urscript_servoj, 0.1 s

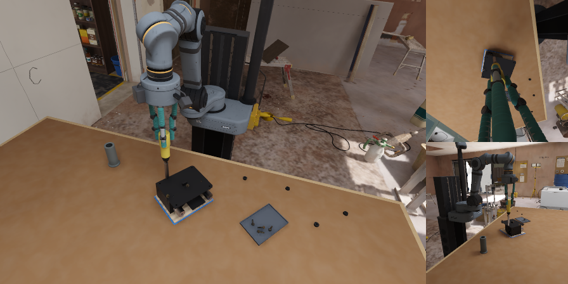R joints 15 -17 4 90 -33 104 39, 501 -32 265, 0 0 -100, -94 -34 0, 34. Torso joints 640. Base. Camera 999 224 704, -76 -16 -63, -26 96 8
servoj([0.2629, -0.2965, 0.0693, 1.5699, -0.5729, 1.8166, 0.6853])
rq_move(187)
set_torso([0.640])
set_base([0.000, 0.000, 0.0000])

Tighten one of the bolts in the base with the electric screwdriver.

servoj([0.2624, -0.2964, 0.0689, 1.5587, -0.5811, 1.8330, 0.6780])
rq_move(255)
